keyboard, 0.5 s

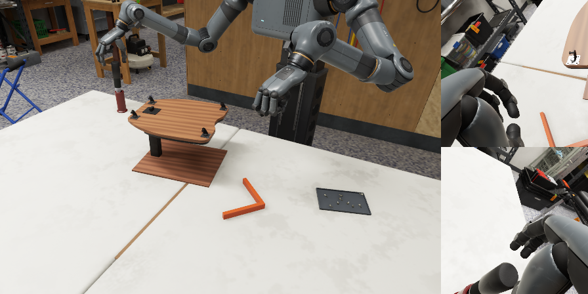R -448 411 1314, -1 100 -2, -86 -2 -51, 70, tips 17 3 123, 28 90 124, 6 90 125, -13 40 67. L 140 365 728, 0 100 0, 84 0 55, 0, tips 17 -35 107, 25 -58 109, 6 -44 75, -13 -40 67. Base. Camera 1406, 1 54 84, 100 -2 0

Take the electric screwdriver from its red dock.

R> f53 k2 j1
